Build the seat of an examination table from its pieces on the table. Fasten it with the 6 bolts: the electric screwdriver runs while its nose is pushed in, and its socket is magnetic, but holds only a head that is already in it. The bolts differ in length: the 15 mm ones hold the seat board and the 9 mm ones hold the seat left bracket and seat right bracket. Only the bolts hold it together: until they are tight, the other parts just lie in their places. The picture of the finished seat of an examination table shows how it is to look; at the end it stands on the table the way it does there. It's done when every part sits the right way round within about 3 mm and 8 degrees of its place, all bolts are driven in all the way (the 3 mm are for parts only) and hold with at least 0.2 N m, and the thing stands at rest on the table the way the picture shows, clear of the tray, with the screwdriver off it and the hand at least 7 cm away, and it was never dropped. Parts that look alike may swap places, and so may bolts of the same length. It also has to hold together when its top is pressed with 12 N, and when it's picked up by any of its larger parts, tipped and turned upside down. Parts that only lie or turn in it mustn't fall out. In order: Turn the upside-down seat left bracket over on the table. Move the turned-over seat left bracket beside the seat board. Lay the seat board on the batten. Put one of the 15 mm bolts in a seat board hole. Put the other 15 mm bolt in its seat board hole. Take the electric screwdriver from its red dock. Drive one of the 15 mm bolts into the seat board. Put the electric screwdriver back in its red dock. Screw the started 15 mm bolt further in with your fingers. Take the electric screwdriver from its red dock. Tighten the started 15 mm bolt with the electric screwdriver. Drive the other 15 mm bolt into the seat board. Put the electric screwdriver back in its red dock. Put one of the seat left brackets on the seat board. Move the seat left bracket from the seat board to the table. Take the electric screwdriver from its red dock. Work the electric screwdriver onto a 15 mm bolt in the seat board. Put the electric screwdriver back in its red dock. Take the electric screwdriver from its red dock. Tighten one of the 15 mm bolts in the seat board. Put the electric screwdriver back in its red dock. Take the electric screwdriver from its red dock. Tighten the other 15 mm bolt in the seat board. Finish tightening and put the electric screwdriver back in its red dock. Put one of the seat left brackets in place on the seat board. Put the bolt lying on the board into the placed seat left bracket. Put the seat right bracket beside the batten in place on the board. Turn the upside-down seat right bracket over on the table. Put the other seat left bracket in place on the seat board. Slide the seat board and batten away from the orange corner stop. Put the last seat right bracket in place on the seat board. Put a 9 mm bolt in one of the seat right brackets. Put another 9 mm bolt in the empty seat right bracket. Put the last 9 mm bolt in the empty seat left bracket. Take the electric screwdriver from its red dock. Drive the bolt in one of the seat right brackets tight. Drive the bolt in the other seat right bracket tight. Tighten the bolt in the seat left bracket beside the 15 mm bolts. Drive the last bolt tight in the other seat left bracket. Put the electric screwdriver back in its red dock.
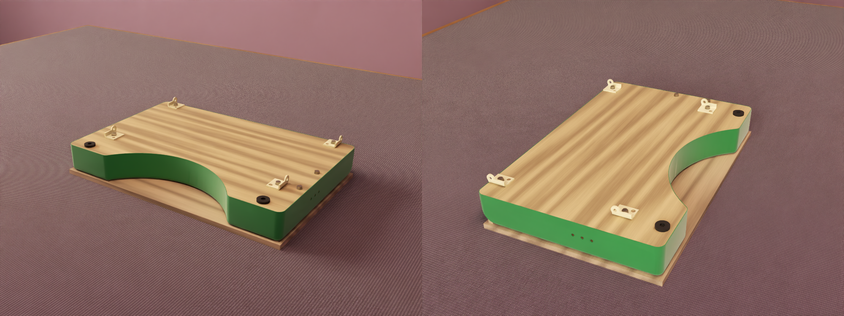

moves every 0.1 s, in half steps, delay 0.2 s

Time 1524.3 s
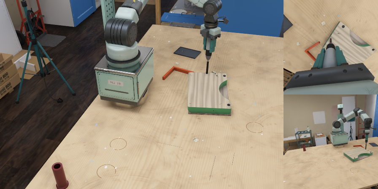C536 R576702620500600500559500420031e507612652

hold
hold
hold
hold
hold
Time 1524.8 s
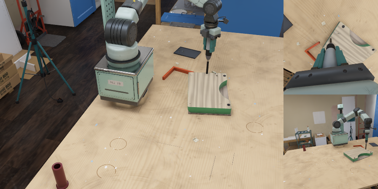C536 R576702620500600500559500420032e507612652

hold
hold
hold
hold
hold
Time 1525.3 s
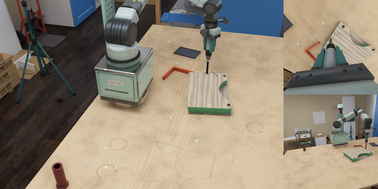C536 R576702620500600500559500420032e507612652

hold
hold
hold
hold
hold
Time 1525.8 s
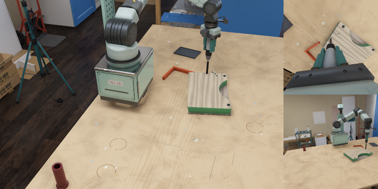C536 R576702620500600500559500420032e507612652

hold
hold
hold
hold
hold
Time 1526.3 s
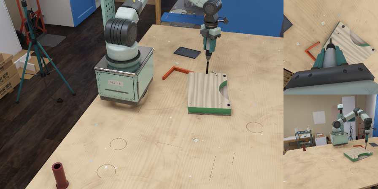C536 R576702620500600500559500420032e507613652

hold
hold
hold
hold
R500502500
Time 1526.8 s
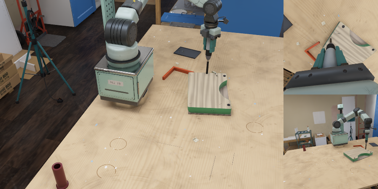C536 R576702620501600500559500420031e507612652

R500500500
hold
hold
hold
hold
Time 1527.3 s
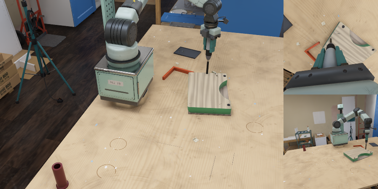C536 R576702621501600500559499420031e507613652

hold
R498502501
R500500500
R500500500
hold
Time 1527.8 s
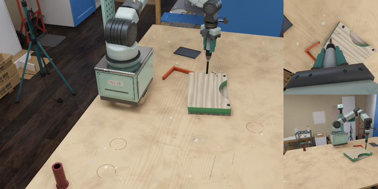C536 R576702620500600500559500420032e507612652

hold
hold
hold
hold
R500502500
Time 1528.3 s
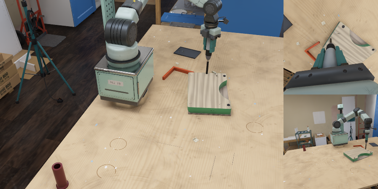C536 R576702620500600500559500420032e507612652

R500500500
hold
R500502500
R500500500
hold
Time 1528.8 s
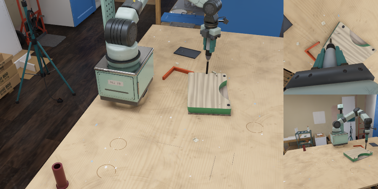C536 R575702620500600500560500420032e507613652

hold
hold
hold
R500502500
R500500500
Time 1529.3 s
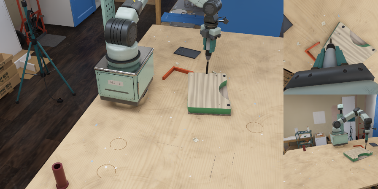C536 R575702620501600500560500420032e507612652

hold
hold
hold
hold
hold
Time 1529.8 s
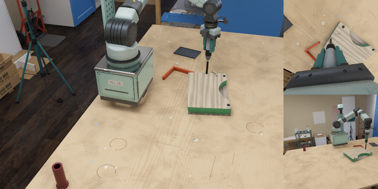C536 R575702620501600500559500420031e507612652

hold
hold
hold
R500502500
R500500500
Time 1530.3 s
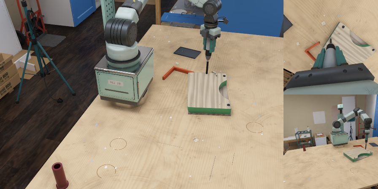C536 R575702620501600500559500420032e507612652

hold
R500502500
hold
R500498500
hold
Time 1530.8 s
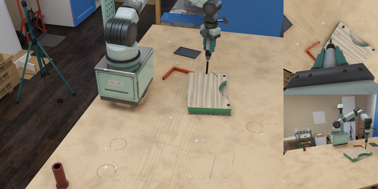C536 R575702620500600500559500420031e507612652

hold
R502500499
hold
hold
hold
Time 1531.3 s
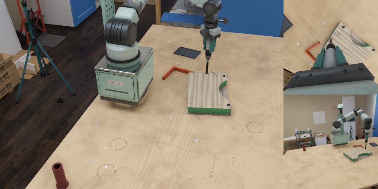C536 R576702621500600500559500420031e507612652

hold
hold
hold
hold
hold
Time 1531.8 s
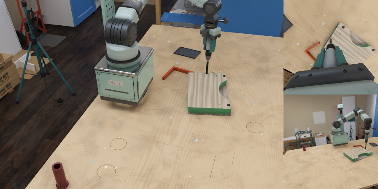C536 R576702620501600501559500420032e507612652

hold
hold
hold
hold
hold
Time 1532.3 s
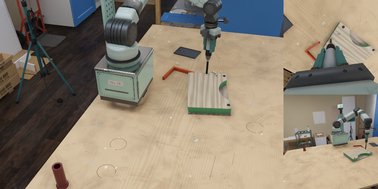C536 R576702621500600500559500420032e507612652

hold
hold
hold
hold
hold
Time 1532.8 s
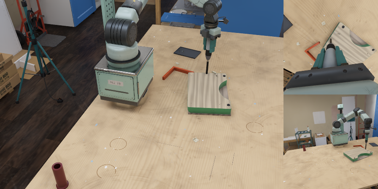C536 R576702620500600500559500420032e507612652

R500502500
R500500500
hold
hold
hold
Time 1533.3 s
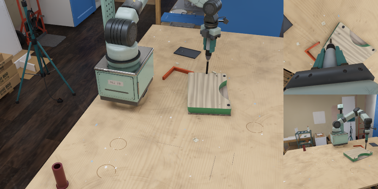C536 R576702620500600500560500420031e507612652

hold
hold
hold
hold
hold
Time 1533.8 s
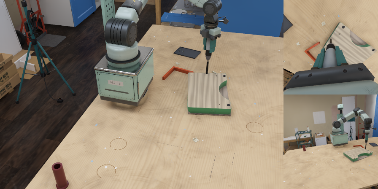C536 R576702620500600500559500420032e507612652

hold
hold
hold
hold
hold
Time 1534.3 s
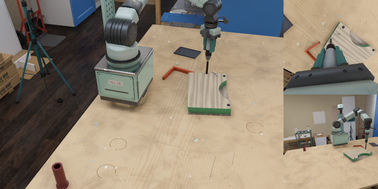C536 R576702621500600500559500420031e507612652

hold
hold
hold
hold
hold
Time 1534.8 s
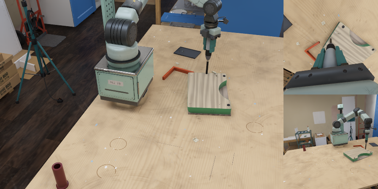C536 R575702620500600500560500420031e507612652

hold
hold
hold
hold
hold
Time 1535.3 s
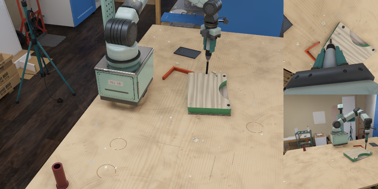C536 R576702620501600500559500420031e507612652

hold
hold
hold
hold
hold
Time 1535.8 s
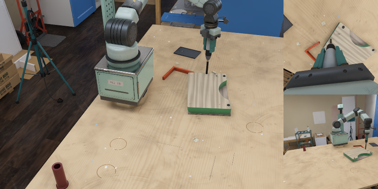C536 R576702621501600500559500420031e507612652

hold
hold
hold
hold
hold
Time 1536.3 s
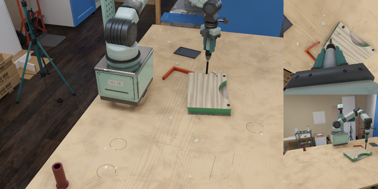C536 R576702620500600500559500420032e507612652

hold
hold
hold
hold
hold
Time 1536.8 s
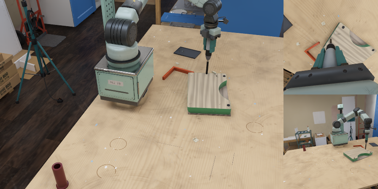C536 R576702620501600500559500420032e507612652

hold
hold
R501502497503500501500
R503504497
R503504497503500503500
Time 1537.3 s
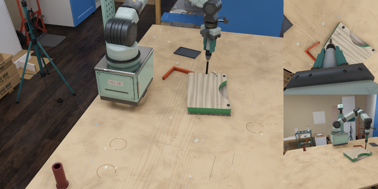C536 R576702620500600501559500420032e507612652

R502504495503500503500
R502504495503500503500
R502502495503500503500
R503502497
hold
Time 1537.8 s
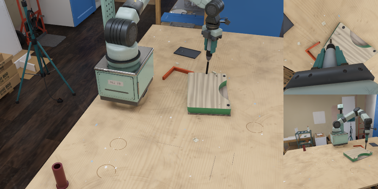C536 R577702619498600504559504420031e510612650

R500502500500500500500
hold
hold
hold
R500504500
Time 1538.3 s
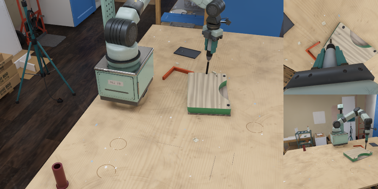C536 R577702619497600504559505420032e511612649

R500502500
hold
hold
hold
hold
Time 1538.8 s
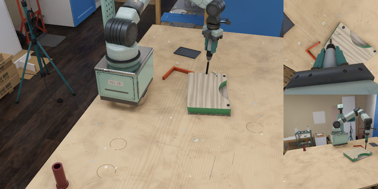C536 R577702619497600504559505420032e511611649

hold
hold
hold
hold
hold
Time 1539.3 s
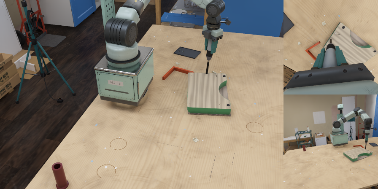C536 R577702619498600504559505420031e511611649

hold
hold
hold
hold
hold
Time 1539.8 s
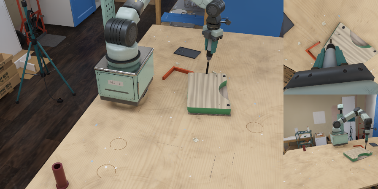C536 R577702619498600504559505420032e511611649

hold
hold
hold
hold
hold
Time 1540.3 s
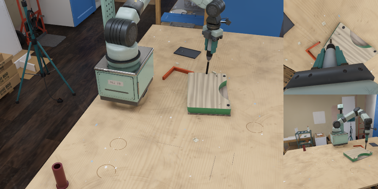C536 R577702619497600504559505420032e511611649

hold
hold
hold
hold
hold
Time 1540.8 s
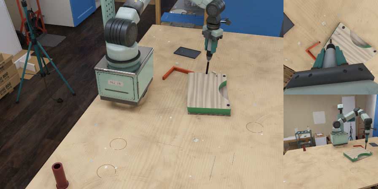C536 R577702619497600504559505420032e511611649

hold
hold
hold
R500504500
R500502500
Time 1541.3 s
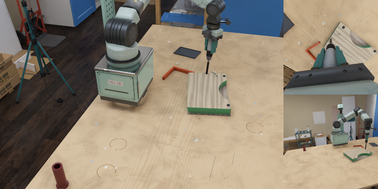C536 R577702619497600504559505420032e511611649

hold
R500502500
hold
hold
hold
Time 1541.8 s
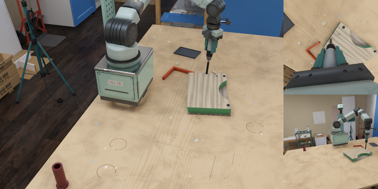C536 R577702619497600504559505420032e511611649

hold
hold
hold
hold
hold
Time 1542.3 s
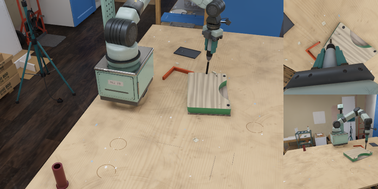C536 R577702619497600504559505420032e511611649

hold
hold
hold
hold
hold
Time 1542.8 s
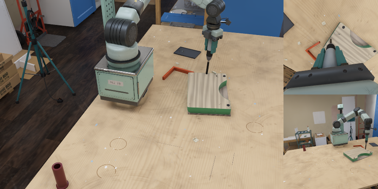C536 R577702619497600504559505420032e511611649

hold
hold
hold
hold
hold
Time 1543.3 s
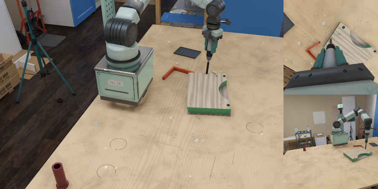C536 R577702619497600504559505420032e511611649

R499502498501500502500
R501502497503500501500
R501502497503500501500
R503502497503500503500
hold
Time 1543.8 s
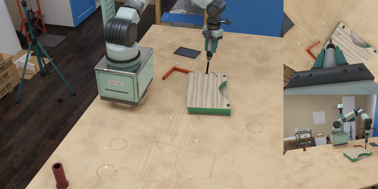C536 R577702618497600505559506420032e512611649

R501504497503500501500
hold
hold
R500504500
R501502502
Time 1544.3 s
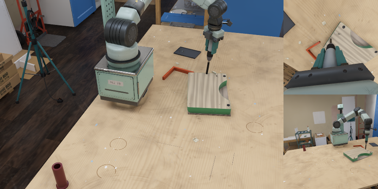C536 R577702618495600507559508420032e513611648

hold
R500502500
hold
hold
hold
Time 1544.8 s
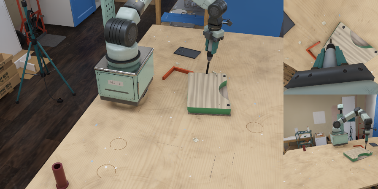C536 R577702618495600507559508420032e513611648

hold
hold
hold
hold
hold
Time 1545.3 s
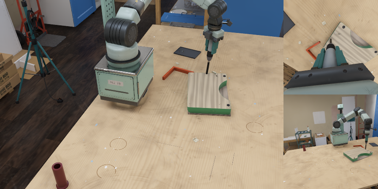C536 R577702618495600507559508420032e513611648

hold
hold
hold
hold
R500504500
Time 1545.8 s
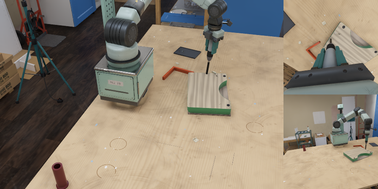C536 R577702618495600507559508420031e513611648

R502502499
hold
R500502500
hold
hold
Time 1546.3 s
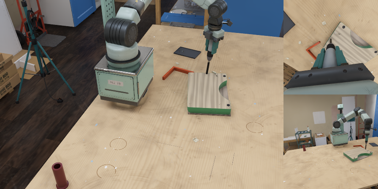C536 R577702618495600507559509420032e514611647

R500504500
R500502500e502510506
hold
hold
hold
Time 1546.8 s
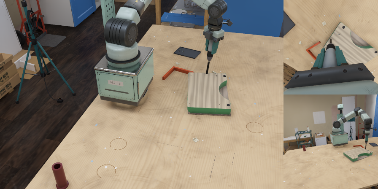C536 R577702618496600507559508420031e513612648

hold
hold
hold
hold
hold
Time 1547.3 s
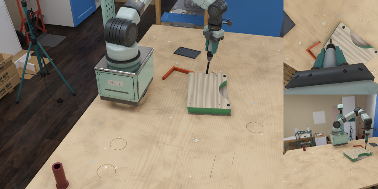C536 R577702618496600507559508420032e513612648

hold
hold
hold
hold
hold
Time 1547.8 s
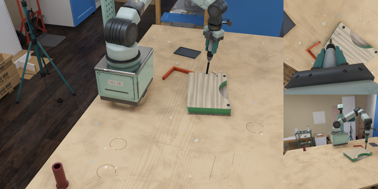C536 R578702618496600508559509420032e513612648

hold
hold
hold
hold
R500502500500500500500
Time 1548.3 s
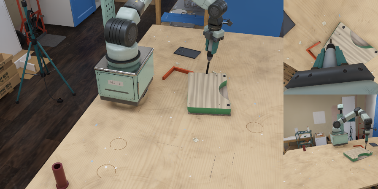C536 R577702618495600507559508420031e513612648

hold
R498506501
R500504500
R500504500
R500502500
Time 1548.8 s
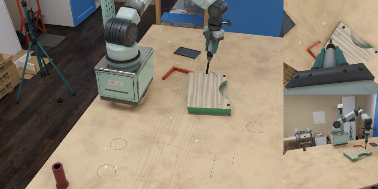C536 R577702618496600507560508420032e513612648

hold
hold
R499502498
hold
hold
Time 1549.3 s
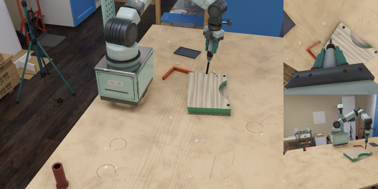C536 R577702618496600507559508420032e513612648

hold
hold
hold
hold
hold
